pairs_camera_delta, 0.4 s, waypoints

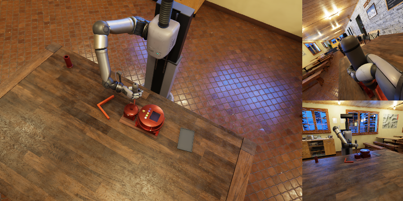R -58 -58 1151, 88 -15 45, 37 82 -44, 0, tips 13 41 101, 17 45 103, 4 42 102, -10 42 102. Base. Camera 1168, 10 -51 -85

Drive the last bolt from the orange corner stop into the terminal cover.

position x=+0 y=+2 z=+3 rotation rx=+0.4 ry=+0.3 rz=-0.2 thumb thumb_x=+8 thumb_y=+18 thumb_z=-9 index index_x=-1 index_y=-20 index_z=-12 middle middle_x=+0 middle_y=-1 middle_z=-1 ring ring_x=+0 ring_y=-2 ring_z=-1 | base forward=+0 left=+0 turn_left=+0.0
